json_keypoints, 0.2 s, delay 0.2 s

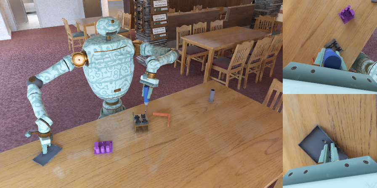R 372 -601 17, 2 -24 -97, -100 -6 0, 9. L 506 53 277, 12 -32 -94, -94 -35 0, 32. Base. Camera 1409 -492 930, -74 42 -52, 50 86 -2
{"right": {"points": [369.6, -571.9, 133.6, 386.0, -600.2, 17.2, 357.1, -601.8, 17.1]}, "left": {"points": [491.8, 91.3, 390.3, 481.8, 44.1, 277.4, 530.7, 62.2, 277.6]}, "base": [0.0, 0.0, 0.000]}

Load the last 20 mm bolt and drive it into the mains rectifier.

{"right": {"points": [370.0, -572.0, 133.0, 382.0, -600.5, 16.6, 362.0, -601.6, 16.5]}, "left": {"points": [491.6, 91.1, 391.4, 496.6, 49.7, 278.4, 515.5, 56.7, 278.5]}}
